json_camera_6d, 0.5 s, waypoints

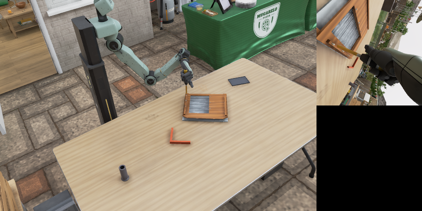R 158 -159 1989, -59 75 -28, 76 40 -52, 0, tips 80 114 94, 28 39 86, 7 37 70, -15 36 61. Base. Camera 1331, -10 -77 -63
{"arm": {"position": [0.158, -0.159, 1.989], "rotation": [0.275, 0.519, 0.809, 0.755, 0.404, -0.516], "gripper": 0.000, "thumb": [0.080, 0.114, 0.094], "index": [0.028, 0.039, 0.086], "middle": [0.007, 0.037, 0.070], "ring": [-0.015, 0.036, 0.061]}, "base": [0.000, 0.000, 0.000]}

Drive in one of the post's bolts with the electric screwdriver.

{"arm": {"position": [0.157, -0.155, 1.993], "rotation": [0.279, 0.513, 0.812, 0.755, 0.405, -0.515], "gripper": 0.001, "thumb": [0.079, 0.114, 0.095], "index": [0.028, 0.039, 0.083], "middle": [0.006, 0.039, 0.069], "ring": [-0.015, 0.039, 0.059]}, "base": [0.000, 0.000, 0.000]}
